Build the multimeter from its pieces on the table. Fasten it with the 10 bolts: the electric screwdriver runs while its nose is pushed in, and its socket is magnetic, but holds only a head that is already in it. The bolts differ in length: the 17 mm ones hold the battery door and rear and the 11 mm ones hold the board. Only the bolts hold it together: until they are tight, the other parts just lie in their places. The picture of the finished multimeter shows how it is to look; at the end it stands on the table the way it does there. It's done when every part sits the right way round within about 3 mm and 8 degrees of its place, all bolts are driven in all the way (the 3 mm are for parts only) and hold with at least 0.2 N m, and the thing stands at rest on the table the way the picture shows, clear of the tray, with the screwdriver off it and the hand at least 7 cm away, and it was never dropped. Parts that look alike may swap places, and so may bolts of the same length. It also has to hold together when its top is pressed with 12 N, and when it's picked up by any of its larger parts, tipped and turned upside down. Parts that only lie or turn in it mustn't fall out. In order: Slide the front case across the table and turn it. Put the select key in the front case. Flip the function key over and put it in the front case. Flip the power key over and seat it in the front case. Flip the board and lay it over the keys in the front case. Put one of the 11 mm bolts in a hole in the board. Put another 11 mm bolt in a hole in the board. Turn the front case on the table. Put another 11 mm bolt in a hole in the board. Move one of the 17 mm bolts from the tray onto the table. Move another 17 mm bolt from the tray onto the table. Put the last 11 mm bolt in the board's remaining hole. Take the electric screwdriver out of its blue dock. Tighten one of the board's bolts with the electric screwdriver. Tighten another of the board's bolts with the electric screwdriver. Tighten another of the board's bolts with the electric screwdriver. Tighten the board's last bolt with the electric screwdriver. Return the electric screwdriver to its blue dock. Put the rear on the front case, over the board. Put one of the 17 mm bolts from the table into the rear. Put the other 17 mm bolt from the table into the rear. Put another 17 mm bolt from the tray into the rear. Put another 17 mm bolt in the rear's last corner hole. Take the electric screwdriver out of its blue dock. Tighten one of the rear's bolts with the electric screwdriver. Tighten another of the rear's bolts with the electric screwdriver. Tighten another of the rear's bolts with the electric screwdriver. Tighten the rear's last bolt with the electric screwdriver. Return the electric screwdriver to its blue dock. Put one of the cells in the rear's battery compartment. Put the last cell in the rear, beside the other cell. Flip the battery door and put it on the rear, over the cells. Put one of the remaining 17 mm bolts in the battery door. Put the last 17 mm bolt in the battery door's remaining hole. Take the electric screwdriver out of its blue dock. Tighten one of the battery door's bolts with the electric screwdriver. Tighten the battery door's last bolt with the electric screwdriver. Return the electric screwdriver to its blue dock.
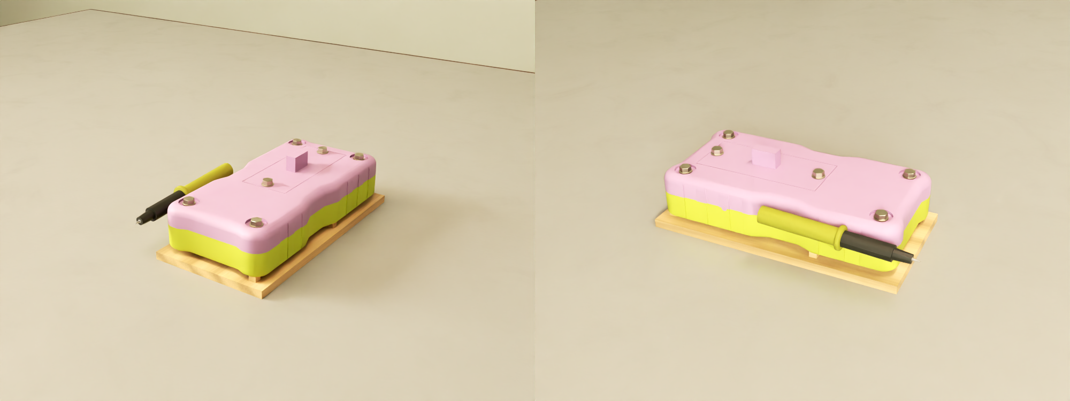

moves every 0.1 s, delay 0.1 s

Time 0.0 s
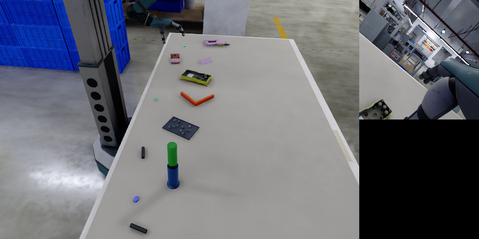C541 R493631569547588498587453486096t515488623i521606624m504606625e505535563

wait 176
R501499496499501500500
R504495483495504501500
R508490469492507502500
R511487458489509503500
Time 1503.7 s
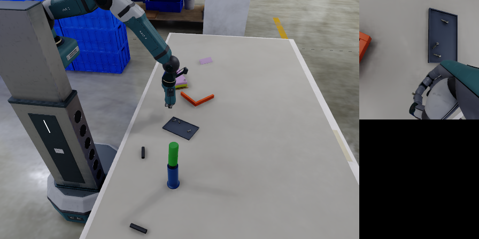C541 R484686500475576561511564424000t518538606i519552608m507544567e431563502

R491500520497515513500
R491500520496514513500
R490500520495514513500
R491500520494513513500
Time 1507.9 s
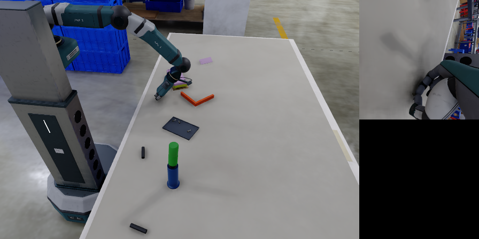C541 R473697527468579553436524427000t517537606i519552607m506544568e437589520

Rt500501500i499503501
Ri499503501
Rt500498500i499508501m500500501
Ri499509501m500500502
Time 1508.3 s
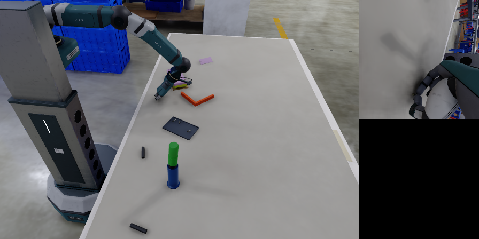C541 R473697527468579553436524427000t517536606i519554607m506544568e437589520

Ri499509501m500500502
Ri499507501m500500502
Rt501497500i499508500m500500502
Rm500500502
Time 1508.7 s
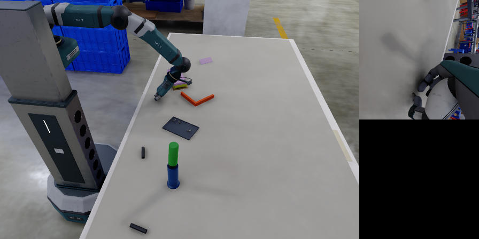C541 R473696527468579553436524427004t517534606i518562607m506543570e437589520

R499500498i499505501m500500502
R499488498501499499500t500499500m500500503
R500476498502498498500i499502502
R501478497506494495500i500497500
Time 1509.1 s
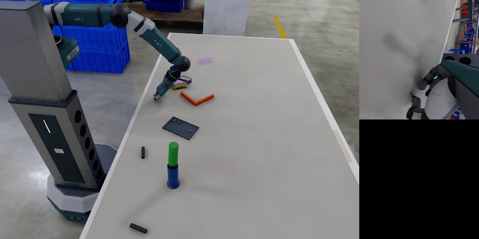C541 R473693527469579553437525426009t518531606i517568608m506543574e437587520

R501491496509490493500i501496500
R501499496510487491500i501496499
R501501496510487490500
R501500497509486490500
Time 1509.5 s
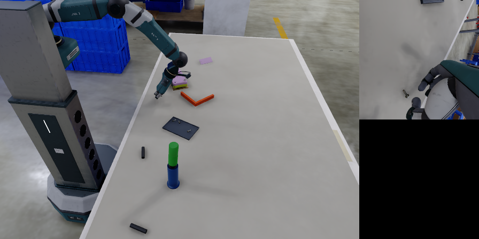C541 R473690525469575558452540422008t518531606i518564608m506543574e436576518

R501500497509486491500
R501501497508485491500
R501501496508485490500
R501501497507485490500
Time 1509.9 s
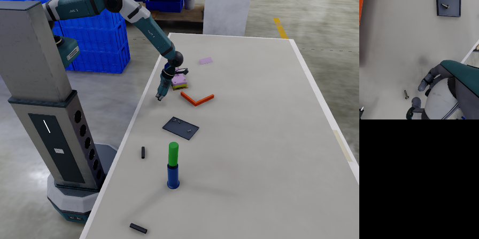C541 R473690524466572561475555421008t518531606i518564607m506543574e435570516

R501500497506485490500
R501500497505485490500
R502500497505485490500
R501500498504484491500
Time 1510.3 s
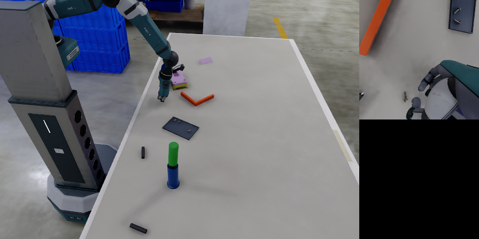C541 R474690523464572560498563423008t518531606i518564607m506543574e433565515

R502500498504484491500
R502500497503484490500
R501500497503484490500
R501500497502484490500
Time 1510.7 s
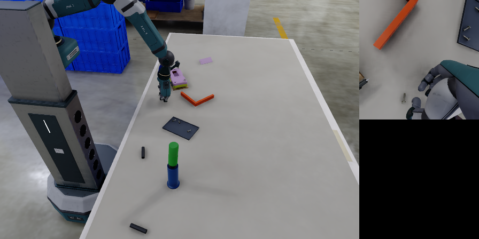C541 R474690521460574555524566429008t518531606i518564607m506543574e432561514

R501500498501483491500
R501500498501483491500
R501500498500483491500
R501500498500484491500
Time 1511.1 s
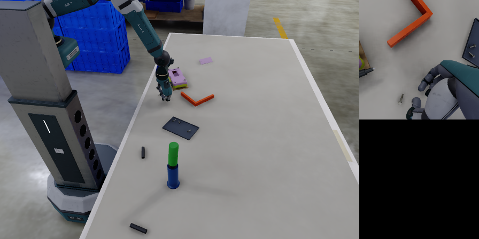C541 R475690520458579545552562441008t518531606i518564607m506543574e431557513

R501499498499484490500
R501499498499483490500
R500500499498483491500
R500501499497484491500
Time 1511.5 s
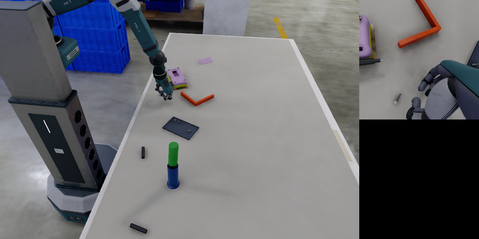C541 R475690518460585533573552455008t518531606i518564607m506543574e430555513

R500500498497484491500
R500499498496484491500
R500500498496483491500
R500500499495483491500
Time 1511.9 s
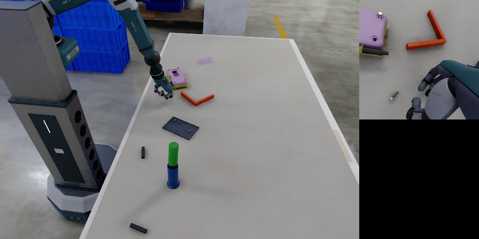C541 R476691517465591520587540472008t518531606i518564607m506543574e429552513

R500500499495484492500
R500500499494485492500
R500500498494484491500
R500500498493484491500
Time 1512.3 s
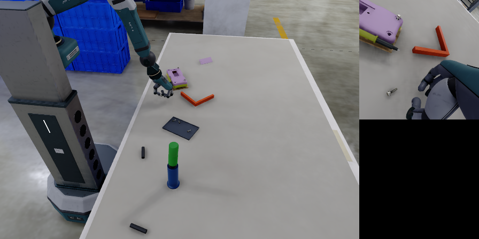C541 R476691516472596507595529488008t518531606i518564607m506543574e428551514

R499500499493485491500
R499501499494487492500
R499501499494489494500
hold
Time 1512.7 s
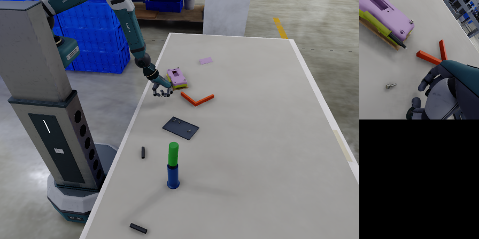C541 R476691515485599491598515509008t518531606i518564607m506543574e428551514

R500500500499498499500
hold
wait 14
R499500501499499499500
R499500502497495496500
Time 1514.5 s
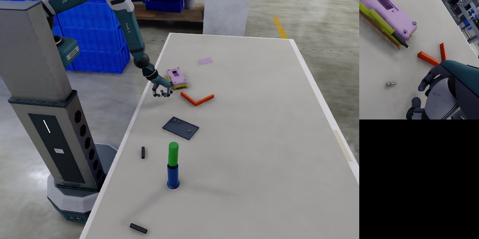C541 R476691515487599489598514512008t518531606i518564607m506543574e428551514

R498500504495491493500
R497500506493488491500
R497501507492486489500t500499500
R497501507491486489500t500501499i500497499m500500499
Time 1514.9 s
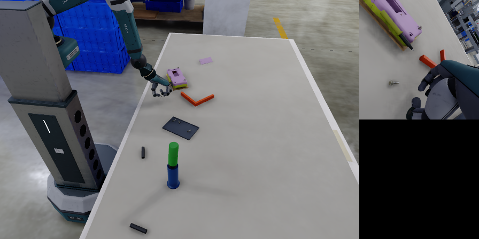C541 R476691516498598482597507523008t518531606i518564607m506543574e428551516

R497501507491487489500t500504498i500495498m500500497
R496502507491487489500t500506498i501494498
R496502507490487488500t500499501i500502501m500500501
R497502507490487488500
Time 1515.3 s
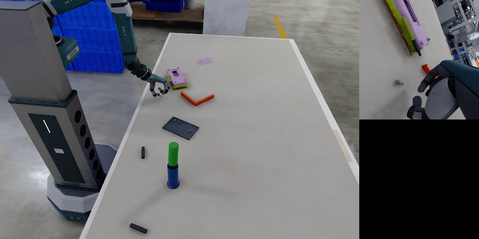C541 R476691518515595472592497539004t518533605i518560606m506543572e430554518

R497502507490488488500i499503502
R497502507489489488500
R497502506489489488500m500500501
R497503506489489488500
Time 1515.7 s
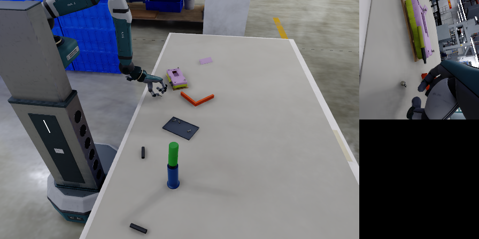C541 R476691520536585463582489556006t518532606i518563608m506543574e432560521

R497503506488490488500
R497503507488490487500
R497502506488491487500
R497503506488492487500
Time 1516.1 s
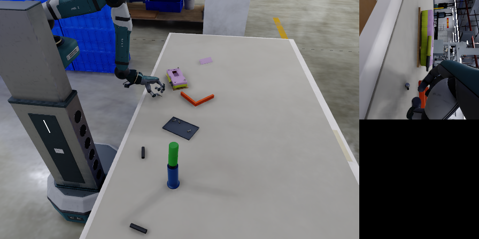C541 R475692523558568456569487571007t518531606i518563608m506543574e434569524

R497503506488492487500
R498503506487492487500
R498505506488494488500
R498509504491496490500
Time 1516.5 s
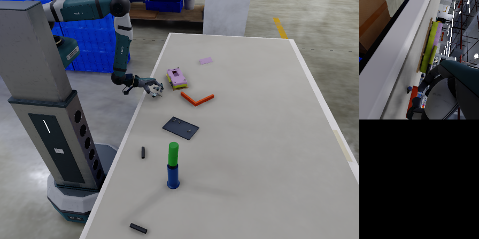C541 R475692525574548453558489581007t518531606i518563608m506543574e436579527

R499511503495497494500
R499508502498499497500
hold
R500500500500500500500
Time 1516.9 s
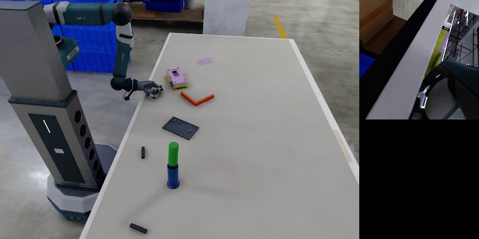C541 R474695527580536453554491584007t518531606i518563608m506543574e436588528

hold
hold
R500502500
R500504500
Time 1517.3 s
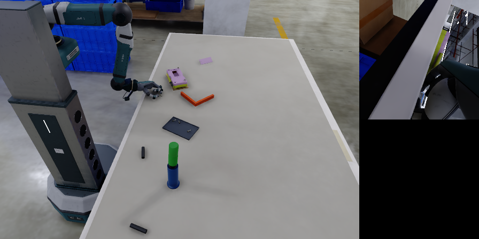C541 R475695527580536453554491584007t518531606i518563608m506543574e436588528

R500504500
hold
Rt501500501
Rt502500501
hold
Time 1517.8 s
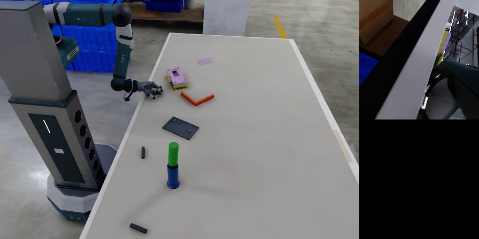C541 R474696527580536453554491584006t516532606i518563608m506543574e436589528

hold
Rt502504501i501495500
hold
Ri501494500
Ri500494500
Rt501502500i500494500
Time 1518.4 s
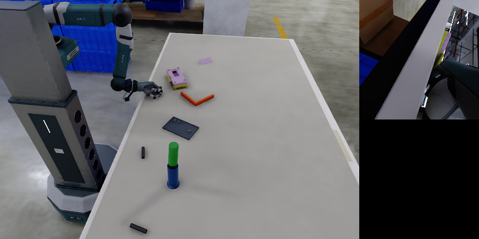C541 R474696526580536453554491584001t516534607i519557609m506543574e436589528

Rt501498499i500499499
Rt502501498i501498497m500500499
Rt502503498i501497497m500500497
hold
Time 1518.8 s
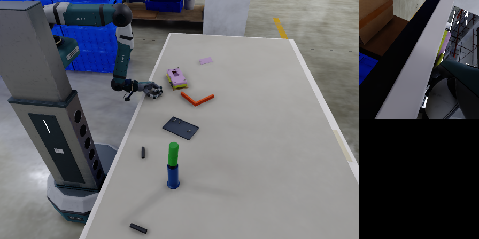C541 R475696527581536453554491584000t516534606i519555608m506543574e436589528

Ri500496499m500500497
Rt501503499m500500497
Rm500500497
Rt502504499i501496498m500500497
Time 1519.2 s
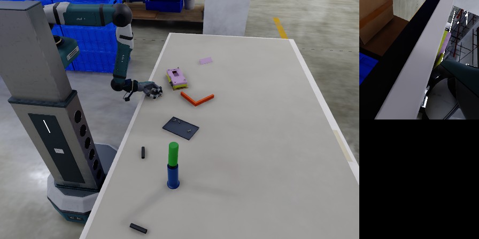C541 R475696527581536453554491584000t516535606i519554608m507543570e436589528

Rm500500497
Rm500500497
Ri501496498m500500497
Rt501502499m500501498
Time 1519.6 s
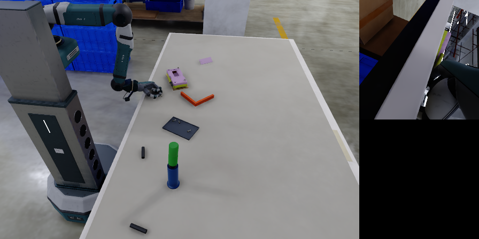C541 R475696527581536453554491584000t517536606i519554607m507543566e436589528

hold
hold
hold
R499500500
